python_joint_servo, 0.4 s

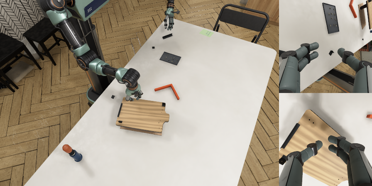R joints 26 9 78 14 -108 -63, 535 -280 146, -6 9 -99, 46 89 6, 12, tips 0 -15 146, 12 14 146, -12 14 147. L joints -11 54 73 108 -71 51, 402 439 126, 27 -68 -69, -21 -74 65, 42, tips 0 36 145, 12 -23 146, -12 -24 146. Torso joints 814. Base. Camera 913 -745 1088, -33 45 -83, 85 52 -5
right.servo_j([0.449, 0.159, 1.368, 0.247, -1.880, -1.105])
right.gripper.move(0.012)
right.move_thumb(0.000, -0.015, 0.146)
right.move_index(0.012, 0.014, 0.146)
right.move_middle(-0.012, 0.014, 0.147)
left.servo_j([-0.194, 0.947, 1.274, 1.891, -1.240, 0.895])
left.gripper.move(0.042)
left.move_thumb(0.000, 0.036, 0.145)
left.move_index(0.012, -0.023, 0.146)
left.move_middle(-0.012, -0.024, 0.146)
torso.move(0.814)
base.move(0.000, 0.000, 0.000)

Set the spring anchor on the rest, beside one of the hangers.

right.move_thumb(0.000, -0.016, 0.146)
right.move_index(0.012, 0.013, 0.146)
left.servo_j([-0.154, 0.866, 1.409, 1.344, -1.330, 1.727])
left.gripper.move(0.015)
left.move_thumb(0.000, 0.016, 0.145)
left.move_index(0.012, -0.014, 0.146)
left.move_middle(-0.012, -0.014, 0.147)
